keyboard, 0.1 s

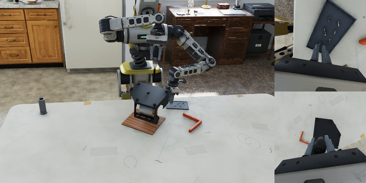R 117 619 1464, -5 94 -34, -99 -1 14, 30. L 254 1004 1651, -4 100 -1, 20 0 -98, 11. Base. Camera 1037, 1 49 87, 100 -3 0

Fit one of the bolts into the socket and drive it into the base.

R> x30 L> f2
